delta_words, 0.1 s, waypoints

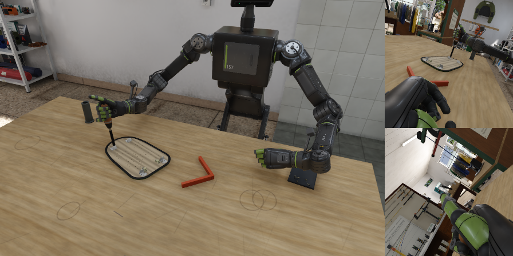R -369 513 913, -13 -16 -98, -99 -5 14, 0, tips 66 95 80, 21 32 67, 5 29 60, -11 27 59, -29 44 74. L 273 651 842, -32 53 79, 95 22 23, 4, tips 18 -33 107, 18 -60 108, 6 -44 74, -10 -40 66, -21 -39 60. Base. Camera 728, 0 54 84, 100 0 0

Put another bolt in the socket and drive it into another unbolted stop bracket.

R up 1 away 1 ccw 1t498500502i500501496m499504500r500503496l500501499 L right 1 tipaway 0 close 1t500499500i500501500m500500500r500501499l500500499 B500500500
